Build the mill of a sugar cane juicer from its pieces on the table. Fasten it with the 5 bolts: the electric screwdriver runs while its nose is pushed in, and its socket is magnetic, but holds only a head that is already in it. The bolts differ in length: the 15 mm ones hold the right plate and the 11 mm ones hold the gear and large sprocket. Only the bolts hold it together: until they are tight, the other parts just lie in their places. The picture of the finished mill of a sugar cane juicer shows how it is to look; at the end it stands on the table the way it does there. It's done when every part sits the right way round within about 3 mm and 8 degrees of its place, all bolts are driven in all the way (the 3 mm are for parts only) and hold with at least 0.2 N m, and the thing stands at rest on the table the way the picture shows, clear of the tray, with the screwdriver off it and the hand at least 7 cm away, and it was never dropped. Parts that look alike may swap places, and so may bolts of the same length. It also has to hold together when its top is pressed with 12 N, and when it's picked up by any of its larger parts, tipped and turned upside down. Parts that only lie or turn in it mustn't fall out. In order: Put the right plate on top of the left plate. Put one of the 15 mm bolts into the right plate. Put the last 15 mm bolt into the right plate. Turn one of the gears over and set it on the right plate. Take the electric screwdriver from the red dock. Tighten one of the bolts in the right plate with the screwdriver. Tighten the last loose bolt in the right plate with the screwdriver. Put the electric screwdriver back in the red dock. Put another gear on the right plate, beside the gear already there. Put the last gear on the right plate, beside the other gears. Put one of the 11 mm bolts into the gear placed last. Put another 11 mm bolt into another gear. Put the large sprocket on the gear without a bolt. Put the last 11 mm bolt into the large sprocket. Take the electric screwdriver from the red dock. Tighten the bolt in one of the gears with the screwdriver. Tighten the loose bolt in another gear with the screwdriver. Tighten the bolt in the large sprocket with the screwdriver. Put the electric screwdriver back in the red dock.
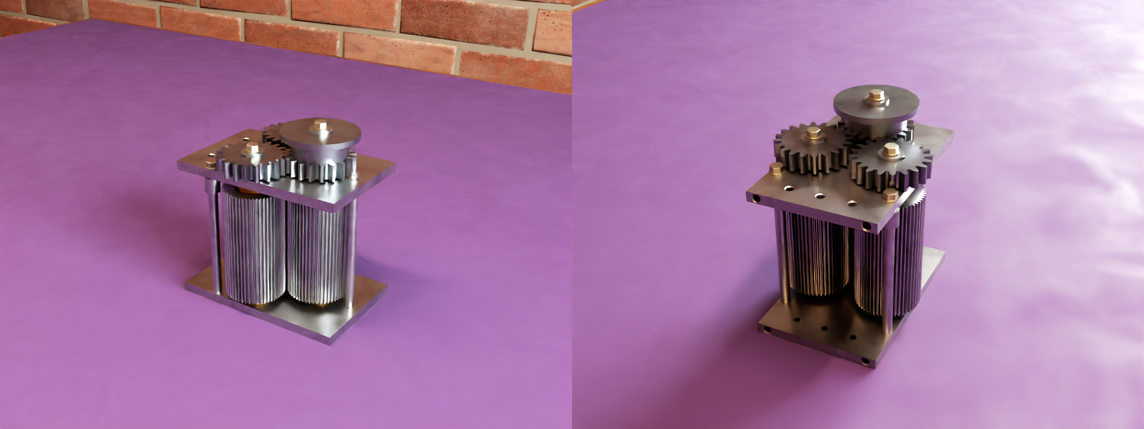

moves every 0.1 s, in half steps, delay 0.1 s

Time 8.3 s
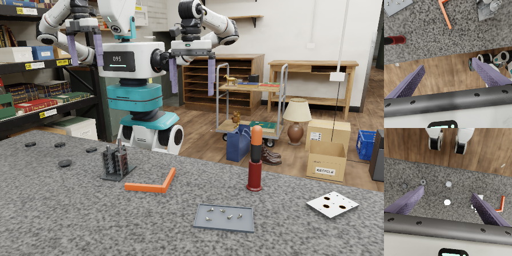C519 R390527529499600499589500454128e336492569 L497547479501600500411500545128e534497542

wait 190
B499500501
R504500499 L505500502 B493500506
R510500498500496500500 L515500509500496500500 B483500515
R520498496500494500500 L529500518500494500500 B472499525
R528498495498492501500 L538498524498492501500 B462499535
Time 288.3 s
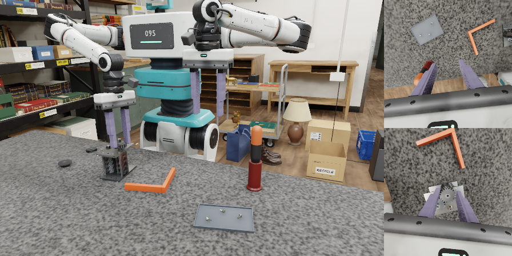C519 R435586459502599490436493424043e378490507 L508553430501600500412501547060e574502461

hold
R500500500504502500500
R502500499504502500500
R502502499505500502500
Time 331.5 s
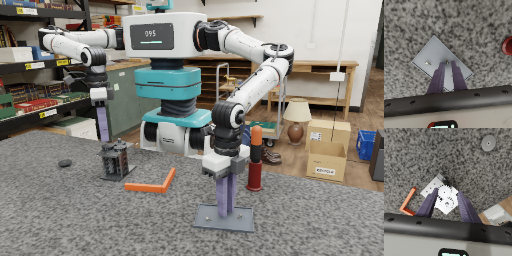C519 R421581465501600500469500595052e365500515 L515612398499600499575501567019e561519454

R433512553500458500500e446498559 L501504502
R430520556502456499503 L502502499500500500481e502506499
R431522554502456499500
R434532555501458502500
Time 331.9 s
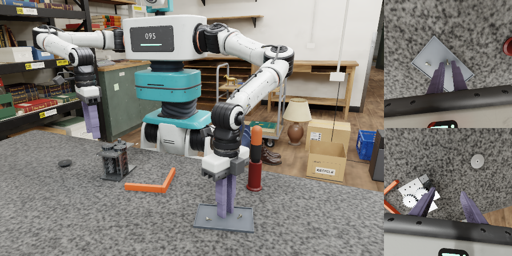C519 R407583476502600500442501581068e353498528 L515612398499600499575501567019e561520454

R436542554501460502500
R438544549500460500500
R437546547500460500500
R439546546500462500505
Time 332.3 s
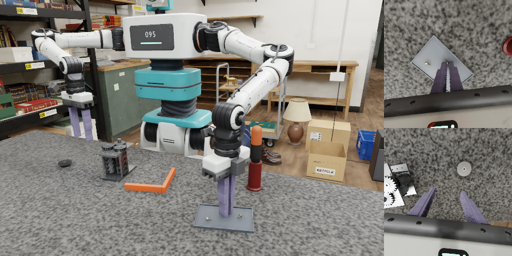C519 R393591488501600501419500559068e345501543 L515612398499600499575501567008e561519454

R443544545503464501500
R450538537501468502500
R464530528500476500500
R478520520500486500497
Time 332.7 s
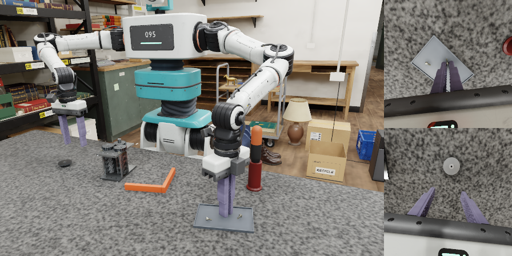C519 R380601498501600501406500535073e340504556 L515612398499600499575501567008e561519454

hold
hold
hold
hold
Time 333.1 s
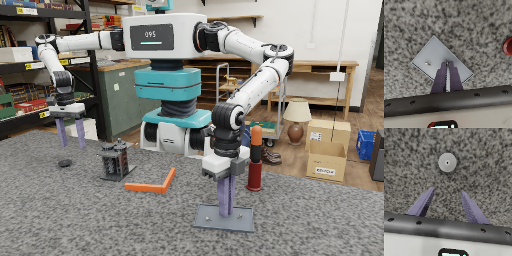C519 R377603500501600501404500529070e340505559 L515612398499600499575501567008e561519454

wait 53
L500500500
L498486501502498499500
L496468501502496499500
L486460508505488502500
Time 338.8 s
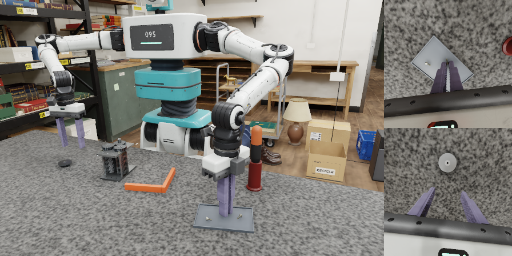C519 R377603500500600501404500529070e340505559 L515611398500600500574501567008e561519454

L473466519510476504500
L458470530516464507500
L444468538522454506500
L436466543526446505500
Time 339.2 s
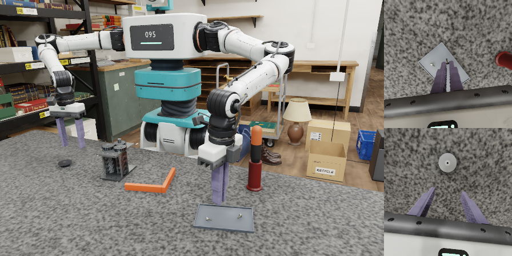C519 R377603500500600501404500529070e340505559 L510603402496600506562498579008e561517453

L432464545529444503500
L432462545530444501500
L433462542532444498500e471496486
L436462543533446495500
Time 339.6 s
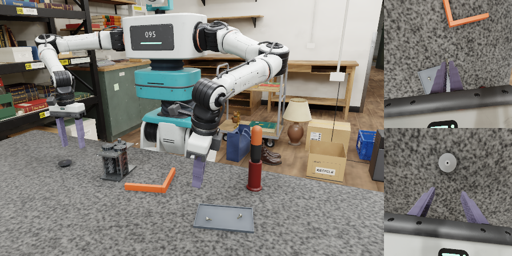C519 R377603500500600501404500529070e340505559 L495595411488596523525480595008e555518451

L436462545535446495500
L436462545536448492500
L436464543537450489500
L433462542538450487500
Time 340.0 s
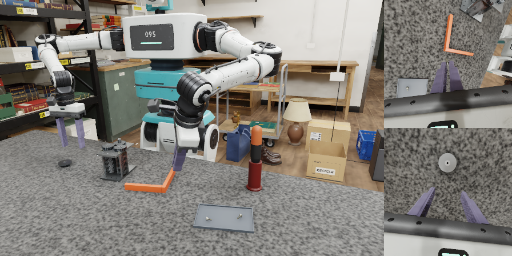C519 R377603500500600501404500529070e340505559 L482587421479589540485456589008e549518448

L434460544539452484500e468498489
L437460543540454482500
L437462543539454480500
L437464543541456479500
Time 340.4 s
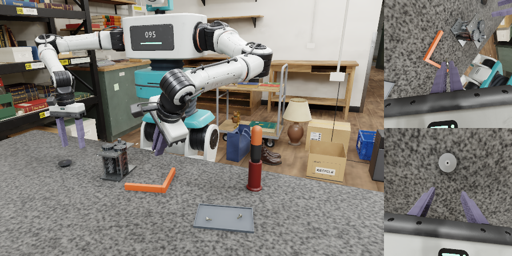C519 R377603500500600501404500529070e340505559 L468579431472578556450438561008e541518446

L438466544542460476500
L438470544543462474500
L437476543545462473500
L437482541547464472500e461512499
